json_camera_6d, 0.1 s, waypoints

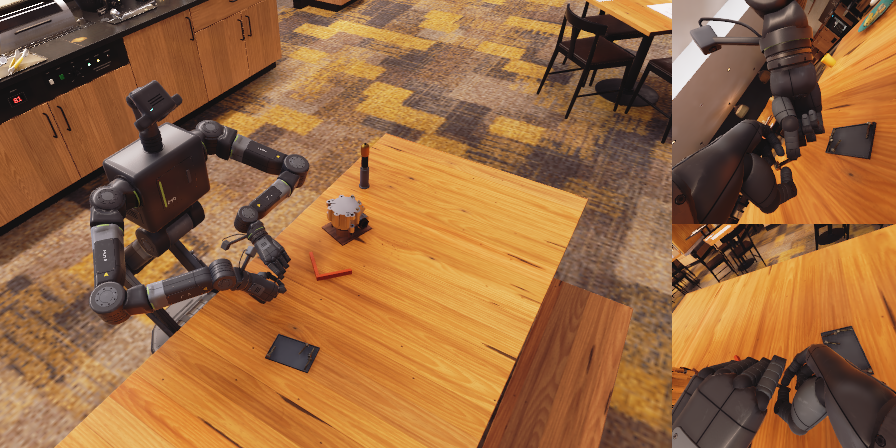R -186 179 1605, 26 -11 96, 75 65 -12, 0, tips 17 38 106, 19 53 107, 7 45 62, -10 43 56, -22 42 51. L -171 170 1602, 50 79 35, -33 -20 92, 8, tips 18 -31 106, 18 -64 108, 6 -43 74, -10 -40 66, -21 -39 59. Base. Camera 1383, -2 -74 -67
{"right": {"position": [-0.186, 0.179, 1.605], "rotation": [0.613, -0.749, -0.251, 0.747, 0.653, -0.122], "gripper": 0.000, "thumb": [0.017, 0.038, 0.106], "index": [0.019, 0.053, 0.107], "middle": [0.007, 0.045, 0.062], "ring": [-0.010, 0.043, 0.056], "little": [-0.022, 0.042, 0.051]}, "left": {"position": [-0.171, 0.170, 1.602], "rotation": [-0.800, 0.578, -0.159, -0.328, -0.200, 0.923], "gripper": 0.008, "thumb": [0.018, -0.031, 0.106], "index": [0.018, -0.064, 0.108], "middle": [0.006, -0.043, 0.074], "ring": [-0.010, -0.040, 0.066], "little": [-0.021, -0.039, 0.059]}, "base": [0.000, 0.000, 0.000]}

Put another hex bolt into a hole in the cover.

{"right": {"position": [-0.186, 0.179, 1.605], "rotation": [0.615, -0.752, -0.236, 0.750, 0.651, -0.121], "gripper": 0.000, "thumb": [0.018, 0.042, 0.104], "index": [0.020, 0.050, 0.105], "middle": [0.007, 0.045, 0.062], "ring": [-0.010, 0.043, 0.056], "little": [-0.021, 0.042, 0.051]}, "left": {"position": [-0.171, 0.169, 1.602], "rotation": [-0.800, 0.579, -0.159, -0.328, -0.200, 0.923], "gripper": 0.000, "thumb": [0.018, -0.036, 0.106], "index": [0.018, -0.059, 0.108], "middle": [0.006, -0.043, 0.074], "ring": [-0.010, -0.040, 0.066], "little": [-0.021, -0.039, 0.059]}, "base": [0.000, 0.001, 0.000]}
